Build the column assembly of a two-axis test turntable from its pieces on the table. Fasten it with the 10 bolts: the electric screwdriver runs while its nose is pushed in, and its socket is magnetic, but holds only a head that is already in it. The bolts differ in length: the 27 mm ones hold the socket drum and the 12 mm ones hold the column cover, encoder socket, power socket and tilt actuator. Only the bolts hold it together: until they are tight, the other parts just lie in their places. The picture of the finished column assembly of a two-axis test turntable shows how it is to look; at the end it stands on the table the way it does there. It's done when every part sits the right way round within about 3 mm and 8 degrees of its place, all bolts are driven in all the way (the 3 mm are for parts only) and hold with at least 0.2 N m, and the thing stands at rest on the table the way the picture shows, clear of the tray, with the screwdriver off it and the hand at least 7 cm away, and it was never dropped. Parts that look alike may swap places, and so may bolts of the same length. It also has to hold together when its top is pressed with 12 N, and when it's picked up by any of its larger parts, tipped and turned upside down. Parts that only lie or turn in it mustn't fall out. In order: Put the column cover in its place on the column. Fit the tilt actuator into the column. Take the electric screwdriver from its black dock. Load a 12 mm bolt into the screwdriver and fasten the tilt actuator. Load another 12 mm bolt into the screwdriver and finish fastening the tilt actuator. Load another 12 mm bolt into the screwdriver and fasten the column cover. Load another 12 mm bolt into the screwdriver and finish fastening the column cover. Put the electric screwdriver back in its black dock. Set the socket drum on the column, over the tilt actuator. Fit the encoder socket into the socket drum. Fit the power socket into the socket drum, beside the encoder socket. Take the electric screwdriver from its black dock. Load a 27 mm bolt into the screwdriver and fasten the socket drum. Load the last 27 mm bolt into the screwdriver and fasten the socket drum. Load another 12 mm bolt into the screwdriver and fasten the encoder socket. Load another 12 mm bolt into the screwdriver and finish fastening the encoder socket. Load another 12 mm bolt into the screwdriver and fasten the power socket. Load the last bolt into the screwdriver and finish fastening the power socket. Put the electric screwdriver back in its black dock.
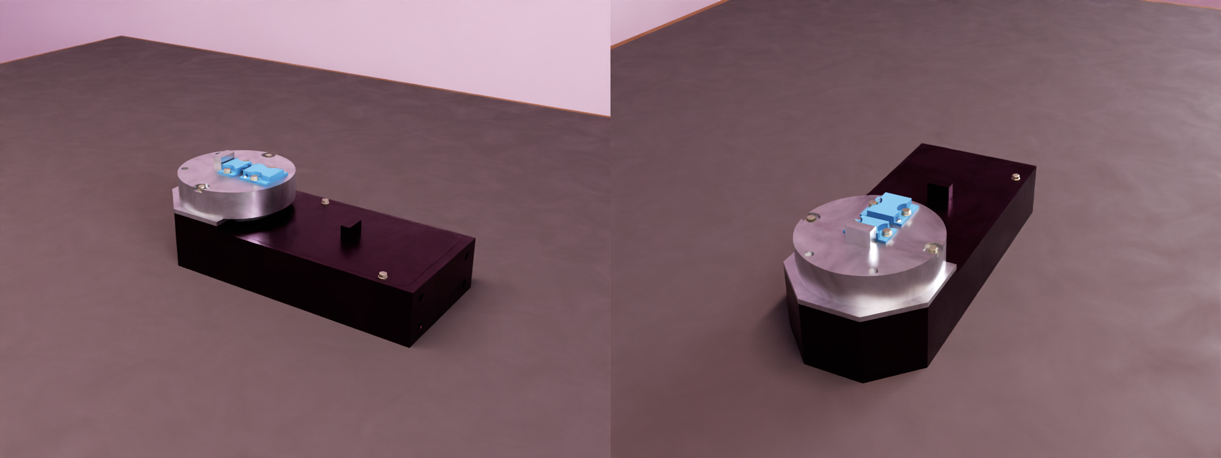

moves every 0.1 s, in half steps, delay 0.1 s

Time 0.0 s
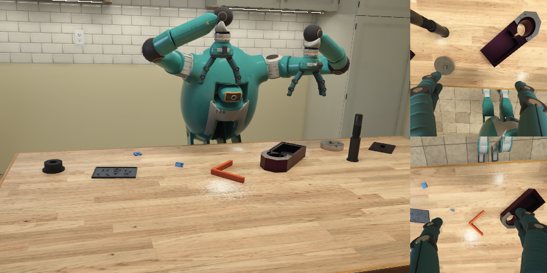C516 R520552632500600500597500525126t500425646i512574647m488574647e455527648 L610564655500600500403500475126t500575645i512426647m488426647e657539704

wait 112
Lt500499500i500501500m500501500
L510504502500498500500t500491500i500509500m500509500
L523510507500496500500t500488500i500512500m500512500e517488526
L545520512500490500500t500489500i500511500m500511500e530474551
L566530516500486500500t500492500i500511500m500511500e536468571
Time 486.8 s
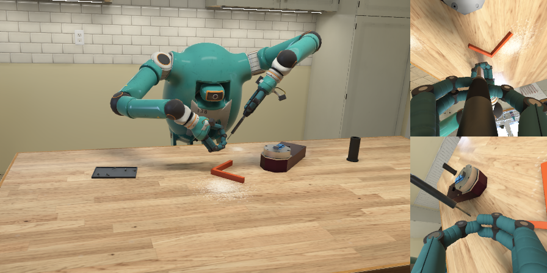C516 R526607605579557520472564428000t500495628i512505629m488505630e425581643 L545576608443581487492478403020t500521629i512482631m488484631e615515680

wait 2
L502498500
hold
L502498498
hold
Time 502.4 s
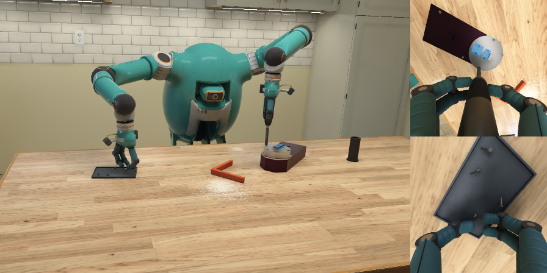C516 R439626585501600508431495573011t500485630i512514631m488513631e406556647 L566585613498600501486501401020t500521629i512482630m488484630e604510675

hold
L502510500
L500512500
hold
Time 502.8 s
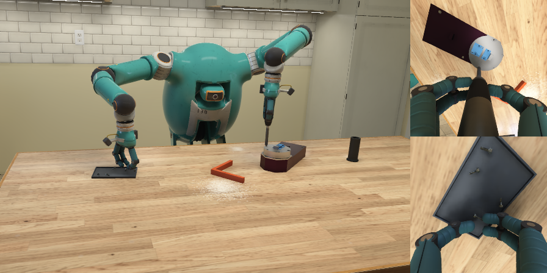C516 R438626585501600508431495573011t500485630i512514631m488513631e406556647 L566585613497600501486501401020t500521629i512482630m488484630e604510675

hold
hold
hold
L502512500
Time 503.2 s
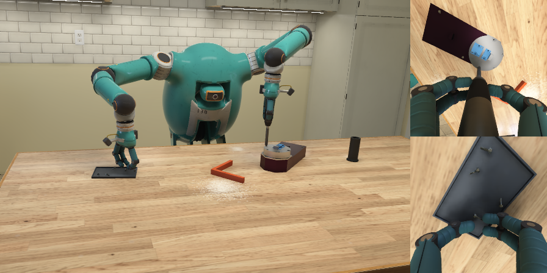C516 R439626585501600508431495573011t500485630i512514631m488513631e406556647 L566586613498600501486501401020t500521629i512482630m488484630e604510675

Lt500486493
hold
hold
hold
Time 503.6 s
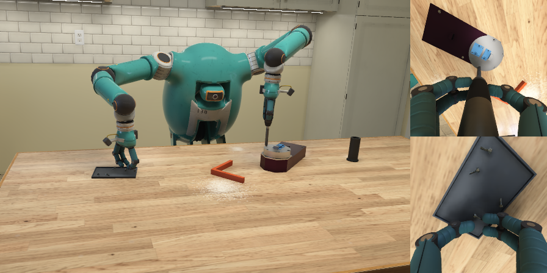C516 R439626585501600508431495573011t500485630i512514631m488513631e406556647 L566586613498600501486501401020t500521629i512482630m488484630e604510675

hold
hold
L500512500
hold
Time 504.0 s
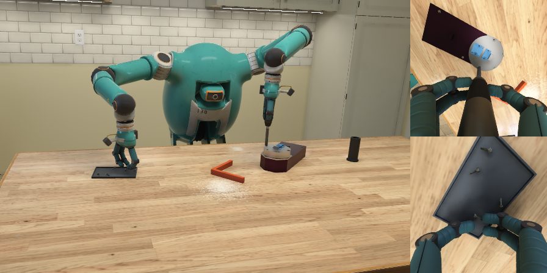C516 R439626585501600508431495573011t500485630i512514631m488513631e406556647 L566586613498600501486501401020t500521629i512482630m488484630e604510675

Lm500511495
hold
hold
R500504500
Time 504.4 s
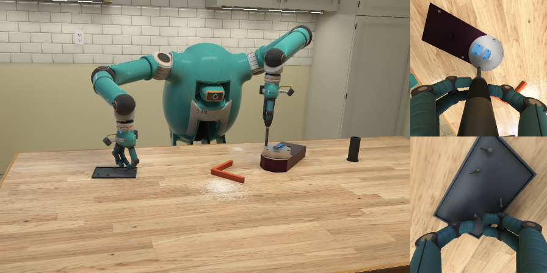C516 R439626585501600508431495573011t500485630i512514631m488513631e406556647 L566586613498600501486501401020t500521629i512482630m488484630e604510675

R502510500500496498500
R504514499500494498500
R502512498 L502512500
R500510500 Li500514493
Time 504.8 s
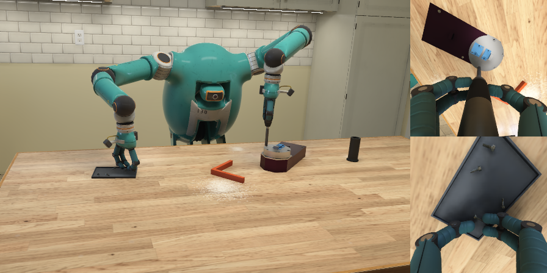C516 R439628585501600508430495571011t500485630i512514631m488513631e406557647 L566586613498600501486501401020t500521629i512482630m488484630e604510675

hold
hold
hold
hold
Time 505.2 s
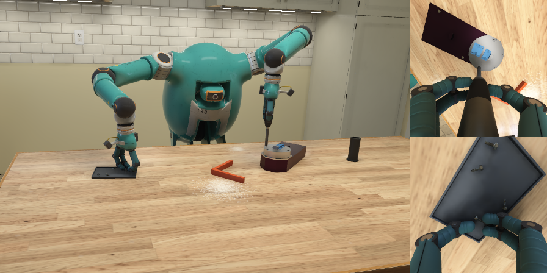C516 R439629585501600508429496571011t500486629i512514631m488513631e406558647 L566586613498600501486500401020t500521629i512482630m488484630e604510675

Rt500503500i500497500m500497500 L500512498
Rt500502499i500498499m500498499
Rt500504498i500497498m500497498
Rt500505497i500496498m500496498
